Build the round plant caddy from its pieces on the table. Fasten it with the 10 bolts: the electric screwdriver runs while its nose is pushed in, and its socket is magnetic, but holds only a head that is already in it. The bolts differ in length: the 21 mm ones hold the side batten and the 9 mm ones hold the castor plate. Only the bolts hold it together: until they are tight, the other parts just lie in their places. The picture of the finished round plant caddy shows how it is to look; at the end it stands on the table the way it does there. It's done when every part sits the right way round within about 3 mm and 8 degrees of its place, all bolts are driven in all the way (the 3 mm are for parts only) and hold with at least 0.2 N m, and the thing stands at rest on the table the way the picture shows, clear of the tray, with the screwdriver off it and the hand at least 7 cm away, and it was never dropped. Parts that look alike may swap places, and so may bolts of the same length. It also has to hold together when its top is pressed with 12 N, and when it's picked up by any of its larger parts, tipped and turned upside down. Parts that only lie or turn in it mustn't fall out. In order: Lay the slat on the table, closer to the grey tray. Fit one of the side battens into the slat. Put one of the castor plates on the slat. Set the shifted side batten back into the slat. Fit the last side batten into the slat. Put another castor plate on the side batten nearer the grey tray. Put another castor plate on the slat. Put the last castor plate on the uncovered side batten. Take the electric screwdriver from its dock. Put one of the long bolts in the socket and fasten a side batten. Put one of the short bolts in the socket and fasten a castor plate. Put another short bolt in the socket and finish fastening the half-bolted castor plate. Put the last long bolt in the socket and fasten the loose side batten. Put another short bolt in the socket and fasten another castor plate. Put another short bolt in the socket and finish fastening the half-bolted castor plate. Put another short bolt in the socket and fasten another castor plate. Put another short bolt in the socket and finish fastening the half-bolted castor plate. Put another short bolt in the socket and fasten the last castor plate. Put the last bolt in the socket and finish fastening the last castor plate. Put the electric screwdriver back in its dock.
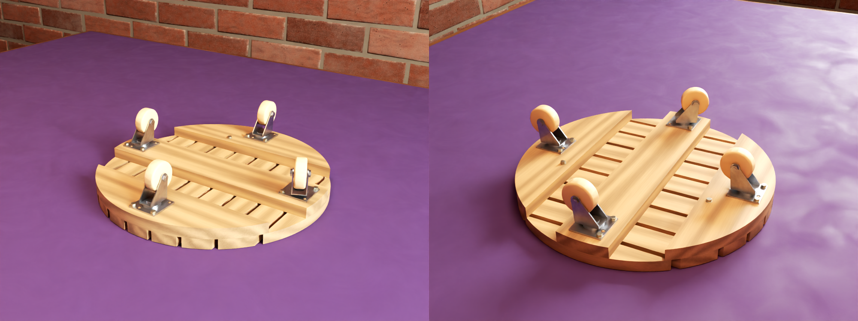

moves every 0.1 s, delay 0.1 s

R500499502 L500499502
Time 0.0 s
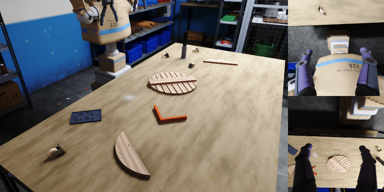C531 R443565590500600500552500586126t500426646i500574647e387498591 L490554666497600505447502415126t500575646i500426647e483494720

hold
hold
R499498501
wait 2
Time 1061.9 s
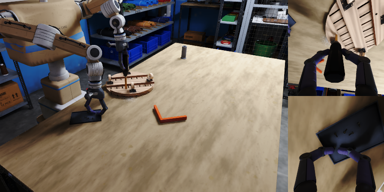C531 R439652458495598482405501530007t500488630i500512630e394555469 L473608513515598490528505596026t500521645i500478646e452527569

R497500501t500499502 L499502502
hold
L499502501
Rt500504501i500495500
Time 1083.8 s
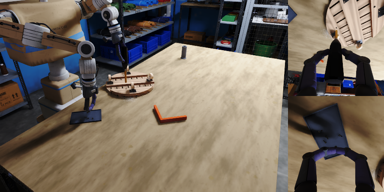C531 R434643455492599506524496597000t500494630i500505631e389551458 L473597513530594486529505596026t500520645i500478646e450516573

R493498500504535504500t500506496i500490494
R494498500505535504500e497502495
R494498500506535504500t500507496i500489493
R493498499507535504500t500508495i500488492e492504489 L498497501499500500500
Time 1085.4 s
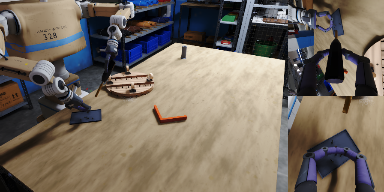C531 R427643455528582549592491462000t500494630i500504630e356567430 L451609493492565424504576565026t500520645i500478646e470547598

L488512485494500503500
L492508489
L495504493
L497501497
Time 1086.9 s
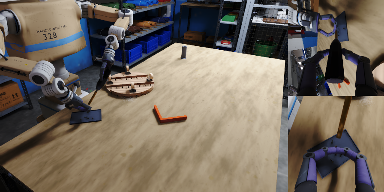C531 R427643456528582550592491463000t500494630i500504631e356567430 L446615485489559420501580559026t500520645i500478646e468557593

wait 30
Ri500496498
hold
hold
hold
hold
hold
Rt500504497
hold
hold
hold
hold
hold
hold
hold
hold
hold
hold
hold
hold
hold
hold
hold
hold
hold
hold
hold
hold
hold
hold
hold
hold
hold
hold
hold
hold
hold
L499499500
L496501497499501499500
L495503495499502498500
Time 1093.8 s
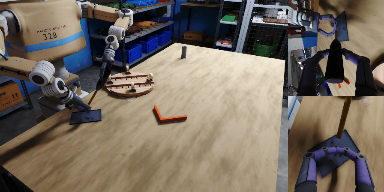C531 R427643456528582550592491463000t500494630i500504631e356567430 L446616485489559420501580559026t500520645i500478646e468557593

L495503494499502498500
L496501496
R499497502 L497500498499500500500
L498500499
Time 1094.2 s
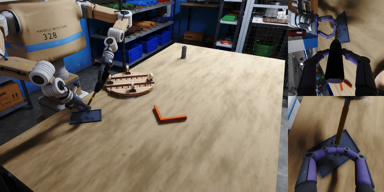C531 R427643455528582550592491463000t500494630i500504631e356567430 L444617482489559420504581558026t500520645i500478646e467559590

L499500499
L499500499
L497499500
R500498502 L497499500
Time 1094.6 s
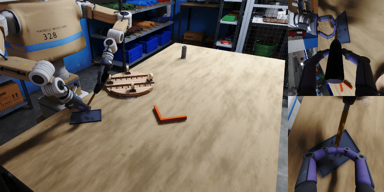C531 R427643455528582550592491463000t500494630i500504631e355567430 L444618481489558419504581558026t500520645i500478646e466560589

L497499501
R500499502500503501500 L497499502
R499499502502507503500
R498498502503509505500 L498498501
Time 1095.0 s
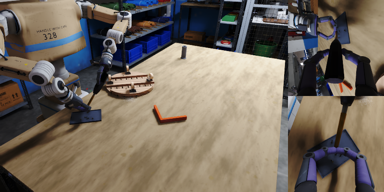C531 R427643455529582549592491461000t500494630i500504631e355567430 L443619481489558419504581558026t500520645i500478646e466560589

R498498502503509506500
R498498502503507504500 L499498501501498502500
L499499500504494507500
L499499500503496505500
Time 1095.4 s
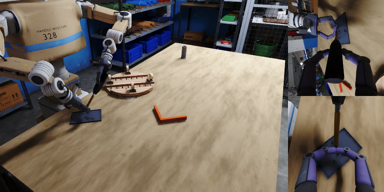C531 R426643456529582550586500449000t500494630i500504631e355568430 L442619481489559420502581559026t500520645i500478646e466560588

R500498502 L499499501498503497500
L500499502494508491500
L500499502493509489500e502501503
L500499501494507491500
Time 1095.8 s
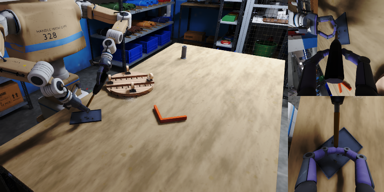C531 R426643456529582550586500449000t500494630i500504631e354568430 L442619481489558419505582558026t500520645i500478646e466561589

hold
hold
hold
hold
hold
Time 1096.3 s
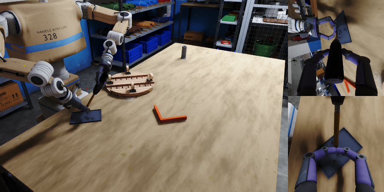C531 R426643456529582550586500449000t500494630i500504631e354569430 L443619481488555417515584553026t500520645i500478646e467561589

hold
hold
hold
hold
hold
hold
hold
hold
hold
hold
hold
Rt500505496
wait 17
Ri500497499
hold
hold
hold
hold
hold
hold
hold
Rt500504497
Rt500502499i500499500
Rt500499500i500501500
Rt500497500i500503500
Rt500495500i500504500
Ri500504500
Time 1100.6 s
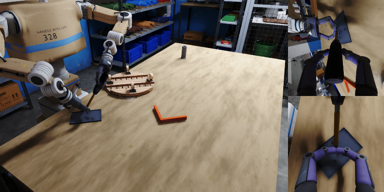C531 R426643456529582550586500449000t500493630i500505631e354569430 L443619481488555417515584553026t500520645i500478646e466561589

hold
hold
Rt500498500i500503500
Ri500502500
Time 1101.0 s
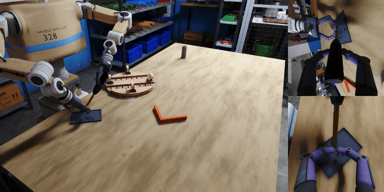C531 R426643456529582550586500449003t500489630i500509631e354569430 L443619481488555417515583553026t500520645i500478646e466561589

Rt500497500i500503500
R500497502t500497500
hold
R499495501
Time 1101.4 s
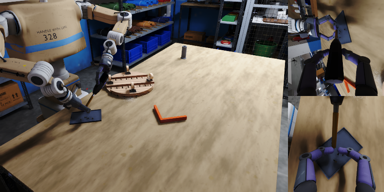C531 R426643456529582550586500449009t500486630i500512631e354569430 L442619481488555417515583553026t500520645i500478646e466561589

R498494500 L500498501
R498493500498497501500t500500499 L501497502
R498493500497494501500 L502496504
R498495499495488502500t500502500 L504492509
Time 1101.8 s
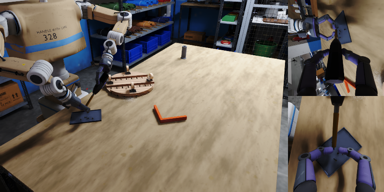C531 R426642455528582549587500451010t500485630i500512631e355568430 L443619481488555417515584553026t500520645i500478646e467561590

R498495499493482503500e532479512 L507488514
R499495500490476503500 L513483517501502498500
R500496500488472502500e544471526 L519480518503505496500
R500497499486468501500 L525476518505508493500
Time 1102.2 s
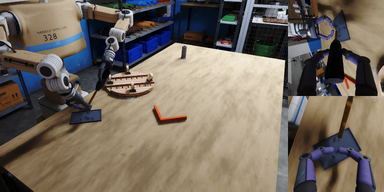C531 R425641454513588546597499474008t500487630i500512631e366560434 L446615486488555418516583553026t500520645i500478646e469558595

R499497498486466500500 L530474517506510489500
R498498500488466500500 L534474515509514485500
R498497501488465498500 L538473512512518482500
R496498501490465496500 L538477510513520480500
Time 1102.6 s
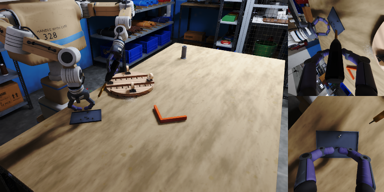C531 R425640451493595530597499525008t500487630i500512631e380551446 L459605493485565426538573557026t500520645i500478646e470543598

R495499500491464496500 L538479510514522478500
R496500500493465496500 L534485510515521478500
R496500500494465495500 L532489509515521478500
R496500500496464495500 L529494509513520479500
